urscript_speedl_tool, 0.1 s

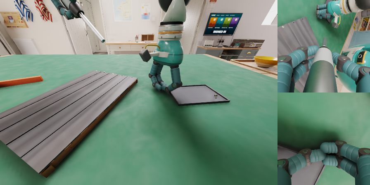R 80 162 266, 2 100 -3, -51 3 86, 0, tips 0 -6 128, 12 3 129, -12 4 129. L -166 -59 314, 64 68 -36, 40 -69 -60, 18, tips 0 20 145, 12 -16 146, -12 -15 145. Base. Camera 163, 0 54 84, 100 0 0

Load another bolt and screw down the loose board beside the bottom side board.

speedl(in_tool([-0.032, -0.046, -0.056, -0.05, 0.00, -0.31]), a=5) # right
rq_move(254) # right
set_thumb([0.000, 0.000, 0.000]) # right
set_index([0.000, 0.000, 0.000]) # right
set_middle([0.000, 0.000, 0.000]) # right
speedl(in_tool([0.000, 0.000, 0.000, 0.00, 0.00, 0.00]), a=5) # left
rq_move(248) # left
set_thumb([0.000, 0.000, 0.000]) # left
set_index([0.000, 0.000, 0.000]) # left
set_middle([0.000, 0.000, 0.000]) # left
set_base([0.000, 0.000, 0.00])
